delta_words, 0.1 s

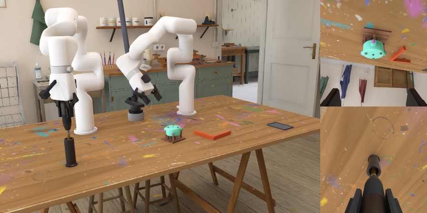R -376 288 1152, 0 100 -1, -88 0 47, 34. L -43 324 1485, 59 69 -41, 57 0 82, 89. Camera 516, -1 24 97, 100 3 0

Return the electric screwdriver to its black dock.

R left 1 down 25 tipaway 0 close 34 L right 0 tipaway 0
